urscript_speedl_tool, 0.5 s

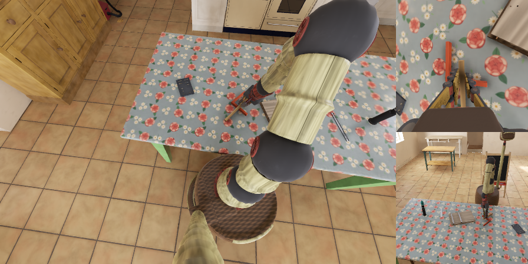R 282 798 551, -7 94 33, 70 29 -66, 14. Base. Camera 1614, 0 91 40, 100 0 0

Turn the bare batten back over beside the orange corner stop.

speedl(in_tool([0.000, 0.011, -0.002, 0.00, 0.01, 0.00]), a=5)
rq_move(254)
set_base([0.000, 0.000, 0.000])
